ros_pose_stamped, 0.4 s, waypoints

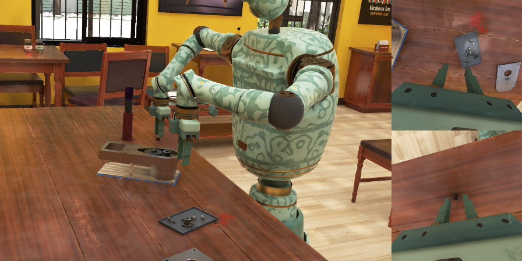R 281 -469 792, 0 0 -100, 0 100 0, 29. L 459 193 933, 0 0 -100, 12 99 0, 40. Base. Camera 1017 1432 1423, -41 -87 -29, -91 41 8
right_pose: {position: {x: 0.2811, y: -0.4687, z: 0.7923}, orientation: {x: 0.001, y: 1.000, z: -0.001, w: 0.000}}
right_gripper: {position: 0.0292}
left_pose: {position: {x: 0.4587, y: 0.1927, z: 0.9330}, orientation: {x: -0.059, y: -0.998, z: 0.000, w: 0.002}}
left_gripper: {position: 0.0401}
base: {forward: 0.0000, left: 0.0000, turn_left: 0.000}

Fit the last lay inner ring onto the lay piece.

right_pose: {position: {x: 0.2816, y: -0.4701, z: 0.7722}, orientation: {x: 0.001, y: 1.000, z: -0.001, w: 0.000}}
left_pose: {position: {x: 0.4588, y: 0.1926, z: 0.9330}, orientation: {x: -0.059, y: -0.998, z: 0.000, w: 0.002}}
